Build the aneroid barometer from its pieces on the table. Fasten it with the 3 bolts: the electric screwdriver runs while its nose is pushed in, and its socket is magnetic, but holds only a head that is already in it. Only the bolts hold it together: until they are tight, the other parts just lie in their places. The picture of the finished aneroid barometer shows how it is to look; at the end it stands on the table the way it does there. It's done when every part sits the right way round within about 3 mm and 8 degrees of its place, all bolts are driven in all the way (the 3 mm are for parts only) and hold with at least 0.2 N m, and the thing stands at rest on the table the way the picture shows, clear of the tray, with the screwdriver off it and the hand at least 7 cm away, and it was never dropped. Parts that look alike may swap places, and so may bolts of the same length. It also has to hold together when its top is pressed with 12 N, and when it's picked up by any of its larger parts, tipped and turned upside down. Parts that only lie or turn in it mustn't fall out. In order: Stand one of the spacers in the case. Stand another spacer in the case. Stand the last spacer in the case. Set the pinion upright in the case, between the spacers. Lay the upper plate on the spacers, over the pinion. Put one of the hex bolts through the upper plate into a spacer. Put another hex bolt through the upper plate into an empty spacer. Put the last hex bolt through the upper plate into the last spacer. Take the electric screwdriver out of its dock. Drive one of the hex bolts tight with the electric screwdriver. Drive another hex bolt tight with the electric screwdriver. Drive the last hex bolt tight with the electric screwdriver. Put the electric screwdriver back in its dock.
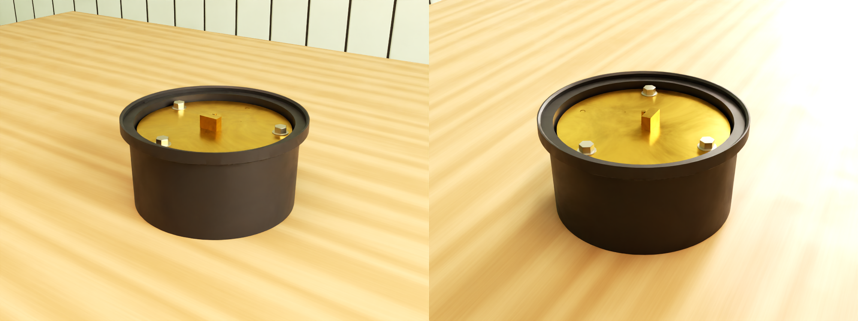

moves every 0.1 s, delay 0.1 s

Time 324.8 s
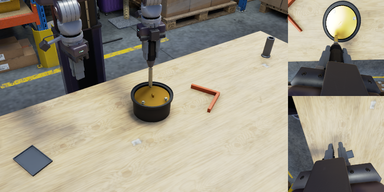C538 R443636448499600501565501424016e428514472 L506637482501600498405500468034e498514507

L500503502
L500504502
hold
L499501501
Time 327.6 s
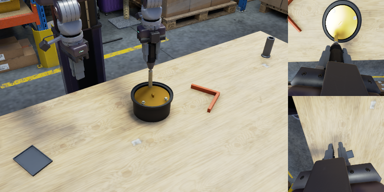C538 R443636448499600501565501424016e428514472 L506638482500600499405500468034e498516506

hold
hold
hold
hold
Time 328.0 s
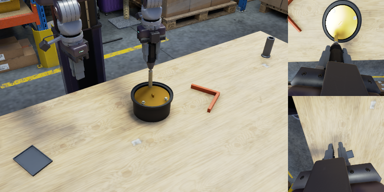C538 R443636448499600501565501424016e428514472 L506638482500600499405500468034e498516506

hold
L500501501
hold
L500502501
L500502500
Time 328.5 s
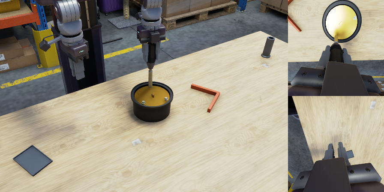C538 R443636448499600501565501424016e428514472 L506639482500600499405500468034e498516506

L500502500
L500502501
L500503501
hold
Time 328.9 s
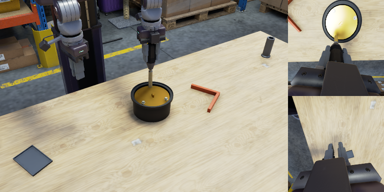C538 R443636448499600501565501424016e428514472 L506639482500600499405500468034e498516506

hold
hold
hold
hold
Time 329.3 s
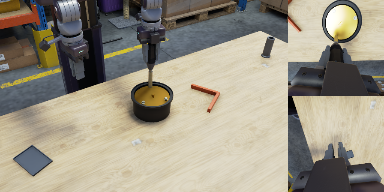C538 R443636448499600501565501424016e428514472 L506639482500600499405500468034e499516506

hold
hold
hold
L497502503501501501500
